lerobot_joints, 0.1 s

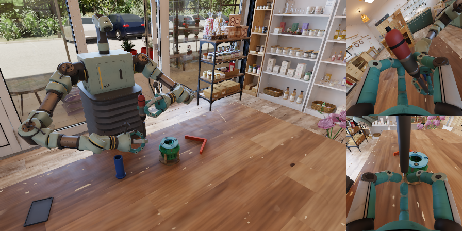R joints 54 43 -73 98 -60 39 -144, 490 -16 884, 8 95 -30, 85 -22 -47, 13, tips 0 -15 133, 13 8 133, -13 7 132. L joints 46 35 -42 111 -85 44 -141, 496 -14 1059, 18 -98 -2, -98 -18 1, 20, tips 0 29 147, 6 -11 139, -5 -11 139. Torso joints 333. Base. Camera 1256 -400 1460, -72 52 -46, 59 81 -1
{"right_j1.pos": 53.9, "right_j2.pos": 42.8, "right_j3.pos": -73.2, "right_j4.pos": 98.1, "right_j5.pos": -60.4, "right_j6.pos": 39.4, "right_j7.pos": -143.6, "right_grip.pos": 9, "right_thumb_x.pos": 0.0, "right_thumb_y.pos": -14.7, "right_thumb_z.pos": 132.7, "right_index_x.pos": 12.6, "right_index_y.pos": 7.6, "right_index_z.pos": 132.7, "right_middle_x.pos": -12.8, "right_middle_y.pos": 7.2, "right_middle_z.pos": 132.4, "left_j1.pos": 45.7, "left_j2.pos": 35.0, "left_j3.pos": -42.5, "left_j4.pos": 111.1, "left_j5.pos": -84.6, "left_j6.pos": 43.6, "left_j7.pos": -141.0, "left_grip.pos": 14, "left_thumb_x.pos": 0.0, "left_thumb_y.pos": 29.4, "left_thumb_z.pos": 146.8, "left_index_x.pos": 6.3, "left_index_y.pos": -11.0, "left_index_z.pos": 139.0, "left_middle_x.pos": -4.6, "left_middle_y.pos": -11.4, "left_middle_z.pos": 138.7, "t1.pos": 333.0, "forward.pos": 0.0, "left.pos": 0.0, "turn_left.pos": 0.0}

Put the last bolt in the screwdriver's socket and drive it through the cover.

{"right_j1.pos": 53.9, "right_j2.pos": 43.2, "right_j3.pos": -73.0, "right_j4.pos": 98.4, "right_j5.pos": -60.3, "right_j6.pos": 39.6, "right_j7.pos": -143.7, "right_grip.pos": 10, "right_thumb_x.pos": 0.0, "right_thumb_y.pos": -14.2, "right_thumb_z.pos": 132.7, "right_index_x.pos": 12.2, "right_index_y.pos": 6.9, "right_index_z.pos": 132.7, "right_middle_x.pos": -12.8, "right_middle_y.pos": 7.3, "right_middle_z.pos": 132.3, "left_j1.pos": 47.5, "left_j2.pos": 35.6, "left_j3.pos": -42.2, "left_j4.pos": 111.4, "left_j5.pos": -85.2, "left_j6.pos": 43.6, "left_j7.pos": -138.4, "left_grip.pos": 4, "left_thumb_x.pos": 0.0, "left_thumb_y.pos": 1.4, "left_thumb_z.pos": 133.1, "left_index_x.pos": -4.9, "left_index_y.pos": 8.0, "left_index_z.pos": 126.9, "left_middle_x.pos": 5.3, "left_middle_y.pos": 1.7, "left_middle_z.pos": 130.7, "t1.pos": 333.0, "forward.pos": 0.0, "left.pos": 0.0, "turn_left.pos": 0.0}
